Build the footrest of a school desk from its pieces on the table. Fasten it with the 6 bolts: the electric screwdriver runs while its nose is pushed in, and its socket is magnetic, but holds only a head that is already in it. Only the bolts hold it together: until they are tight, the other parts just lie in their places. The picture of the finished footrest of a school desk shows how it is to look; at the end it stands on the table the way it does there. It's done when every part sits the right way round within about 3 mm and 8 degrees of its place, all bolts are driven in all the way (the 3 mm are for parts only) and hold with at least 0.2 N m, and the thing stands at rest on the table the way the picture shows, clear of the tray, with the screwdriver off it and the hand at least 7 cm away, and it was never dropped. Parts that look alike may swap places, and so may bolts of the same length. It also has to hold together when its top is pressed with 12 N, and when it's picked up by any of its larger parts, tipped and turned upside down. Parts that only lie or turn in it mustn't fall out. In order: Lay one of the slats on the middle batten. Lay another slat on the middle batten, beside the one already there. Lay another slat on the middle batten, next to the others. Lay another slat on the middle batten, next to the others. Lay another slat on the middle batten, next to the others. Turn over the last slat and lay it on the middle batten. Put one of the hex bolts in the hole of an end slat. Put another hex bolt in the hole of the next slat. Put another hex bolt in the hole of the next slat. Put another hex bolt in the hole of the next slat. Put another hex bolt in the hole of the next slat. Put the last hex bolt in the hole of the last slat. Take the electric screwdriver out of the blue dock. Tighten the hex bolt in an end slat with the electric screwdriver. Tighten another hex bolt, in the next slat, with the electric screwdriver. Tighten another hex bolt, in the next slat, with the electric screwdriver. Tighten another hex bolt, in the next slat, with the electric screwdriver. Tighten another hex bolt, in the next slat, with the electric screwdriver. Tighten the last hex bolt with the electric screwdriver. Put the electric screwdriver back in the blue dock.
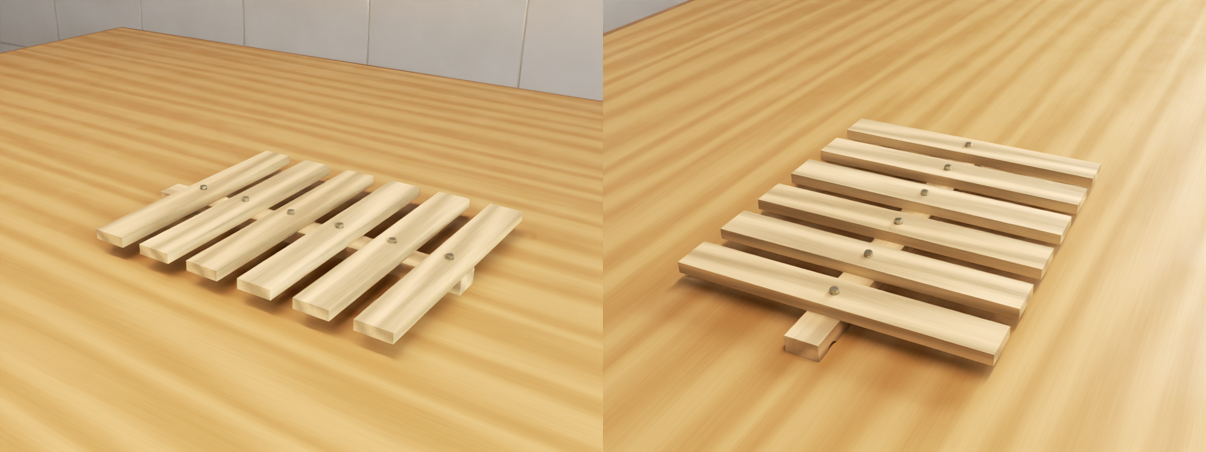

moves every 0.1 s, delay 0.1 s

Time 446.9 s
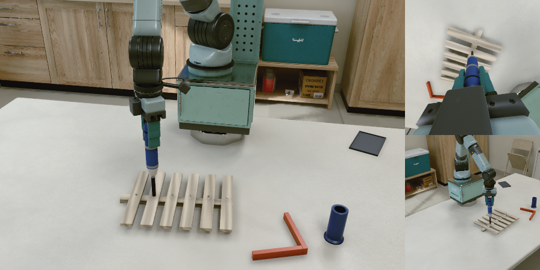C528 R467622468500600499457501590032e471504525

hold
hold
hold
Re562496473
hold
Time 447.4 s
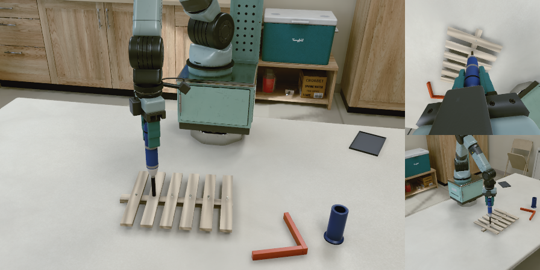C528 R467622468500600499457500590032e471504525

R501507501
hold
R499506500
R499504500
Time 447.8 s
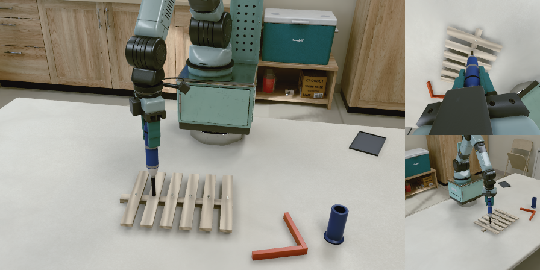C528 R467622469500600499457501590032e487502519

R501502499500500502500
R507500498500500505500
R514499498501500509500
R522501497501500514500
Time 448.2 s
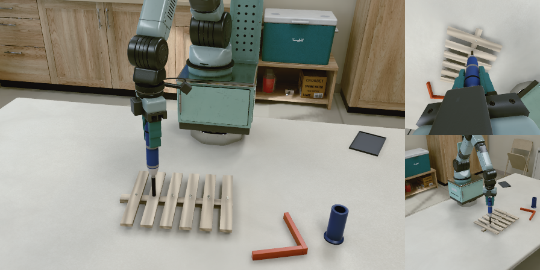C528 R469622468496600500457498590032e492502518

R527504498501500517500
R529507498501499518500
R528508499501499517500
R526509499501500516500
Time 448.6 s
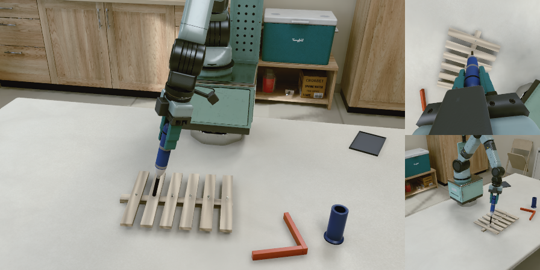C528 R478623467474596502459487590032e510503515

R521506499500500512500
R512499500500500505500
R504491500500500498500
R496485500500500493500
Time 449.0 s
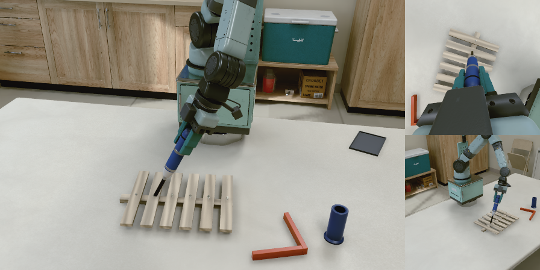C528 R486624467457590503462479590032e526507514

R493482500500499488500
R490484501499499484500
R489487501499500481500
R490493501499500481500
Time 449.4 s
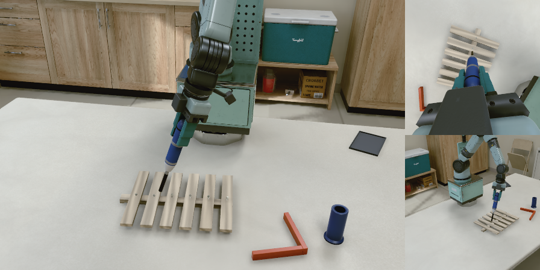C528 R484619467471596502458486590032e514501518

R490496500498500482500
R492499500498501486500
R494500500499501490500
R497500500
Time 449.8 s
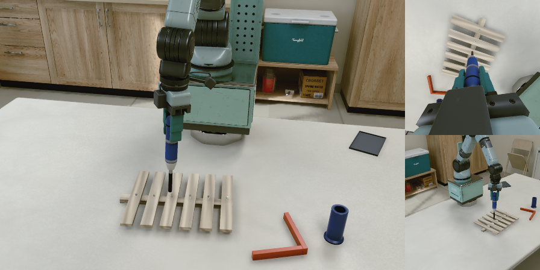C528 R480617467496600500457498590032e498499521

hold
hold
hold
hold
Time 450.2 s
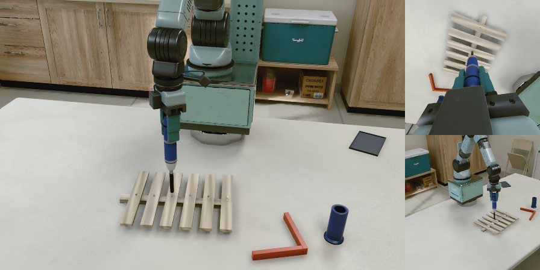C528 R479617467500600500457500590032e495499521

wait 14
R500500500
R499503500
R499504500
hold
R501501500
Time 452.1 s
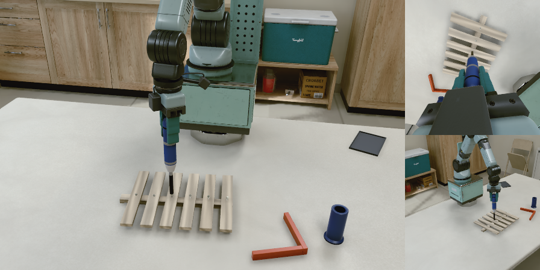C528 R479619467500600500457500590032e495500520

hold
R500500500
hold
hold
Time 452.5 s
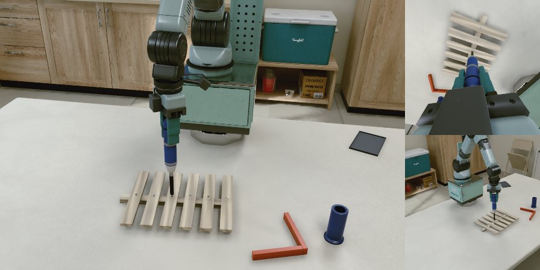C528 R479619467500600500457500590032e495500520

hold
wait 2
R500500500
R500502500
R500505500
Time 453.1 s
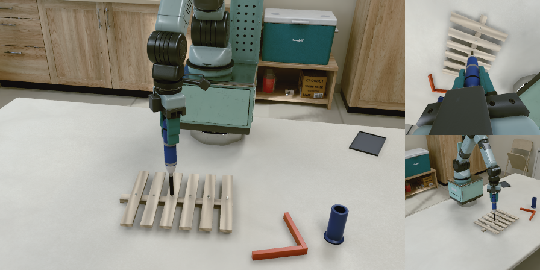C528 R479619467500600500457500590032e495500520

R500507501
R500506501
R501505501
R500505501
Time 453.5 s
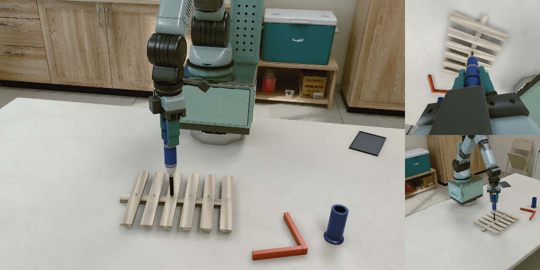C528 R479621467500600500457500590032e495501519

R500505501
R500506501
hold
R500507501
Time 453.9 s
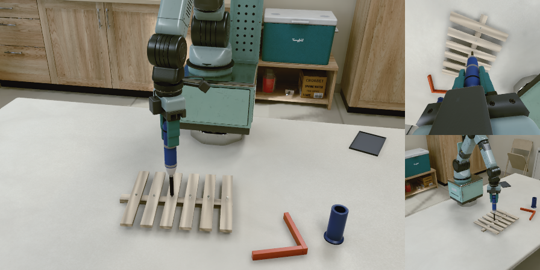C528 R479621467500600500457500590032e495501519

hold
hold
hold
hold
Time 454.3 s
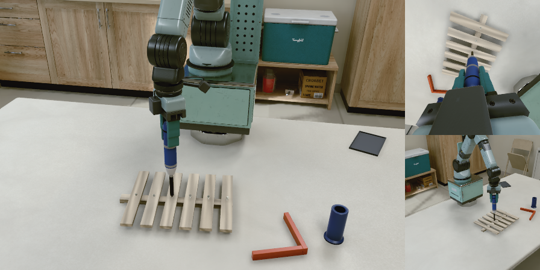C528 R479621467500600500457500590032e495501519

R500507501
hold
R500508501
hold
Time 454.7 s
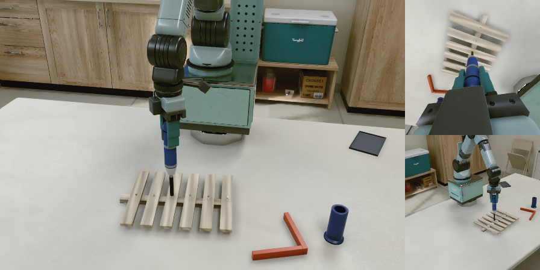C528 R479621467500600500457500590032e495501519

R501507501
hold
hold
R500507501
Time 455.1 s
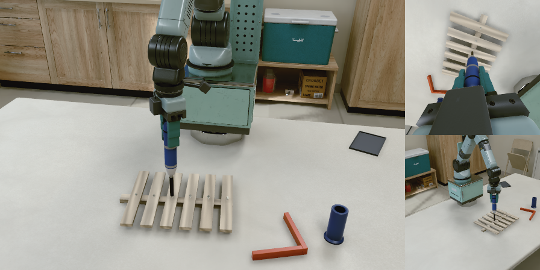C528 R479621467500600500457500590032e495501519

hold
R500507501
hold
R500508502
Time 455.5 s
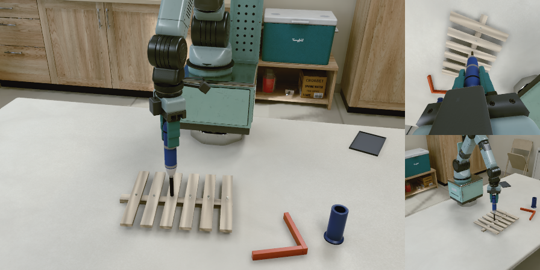C528 R479621467500600500457500590032e495501519

hold
R500507501
hold
hold
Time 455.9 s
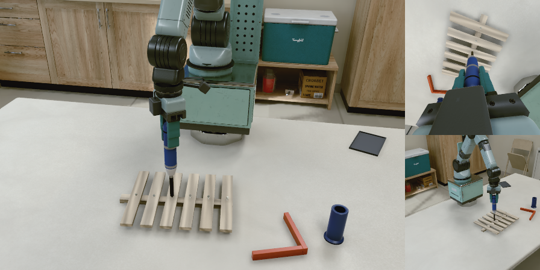C528 R479622467500600500457500590032e495501519

hold
R500507501
hold
R500508501
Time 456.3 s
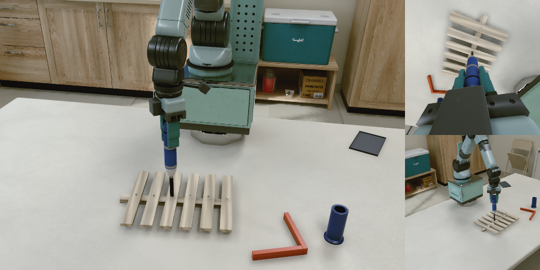C528 R479622467500600500457500590032e495501518

hold
R500507502
hold
hold
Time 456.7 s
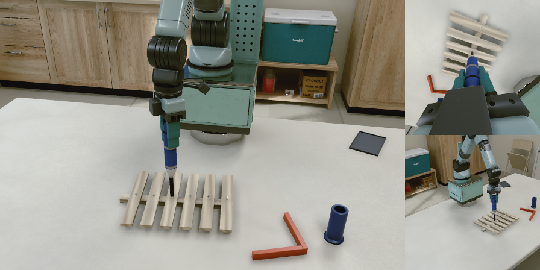C528 R479622467500600499457501590032e495501518

R501507501
hold
R500508501
hold
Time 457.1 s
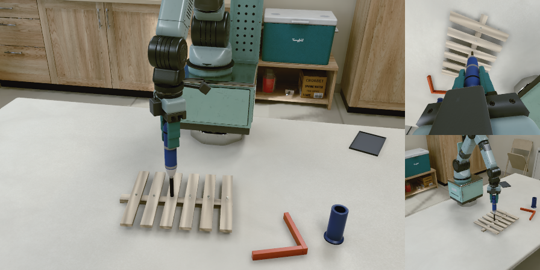C528 R479622467500600500457500590032e495501518

R500507501
hold
hold
R500507501
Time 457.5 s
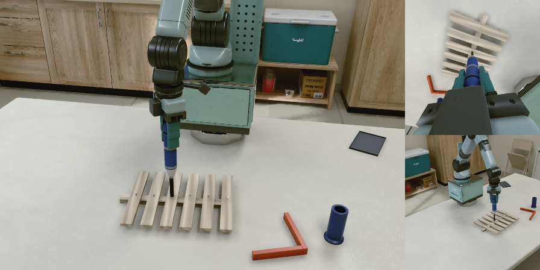C528 R479622467500600500457500590032e495501518

hold
R500508501
hold
hold
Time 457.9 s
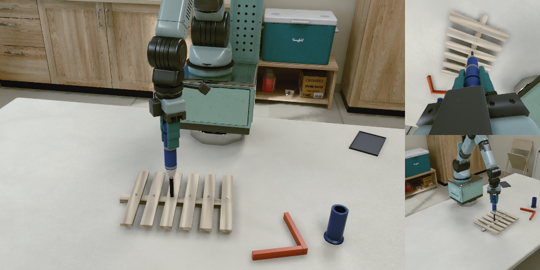C528 R479622467500600500457500590032e495501518

R500507502
hold
hold
R500507501
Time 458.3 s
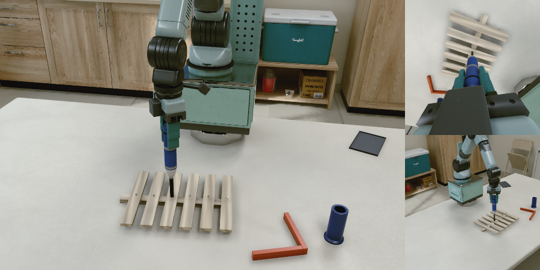C528 R479622467500600499457501590032e495501518

hold
hold
R500507501
hold
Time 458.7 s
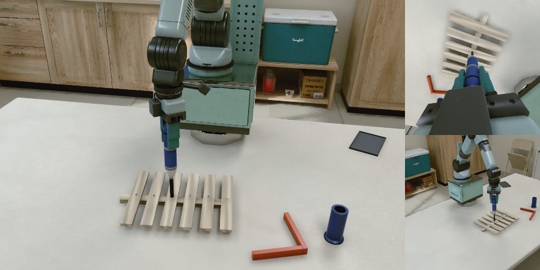C528 R479622467500600500456500590032e495501518

hold
hold
Re515505492
hold
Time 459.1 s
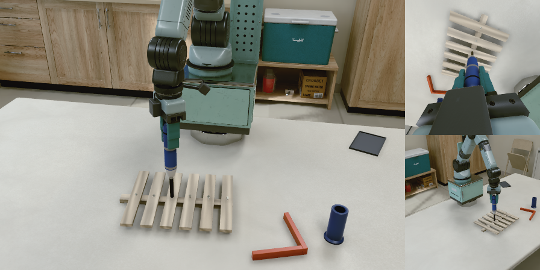C528 R479622467500600500457500590032e495501518

hold
hold
hold
R501504501
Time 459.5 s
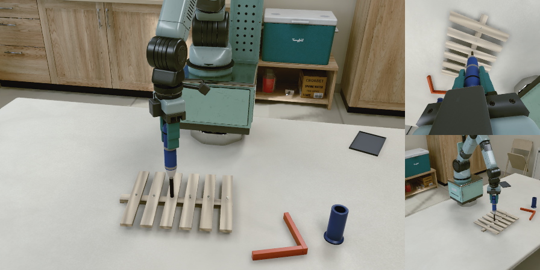C528 R479622467500600500457500590032e498502517

R503502500500500502500
R509500499500500505500
R515500498500500509500
R522503498501500513500
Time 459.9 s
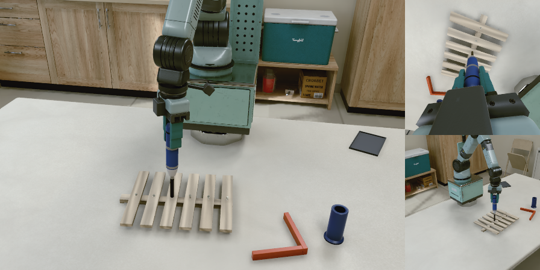C528 R481622467495600500457498590032e502501517

R527505498501500516500
R529507499501499518500
R528509499501499517500
R526510500501500516500
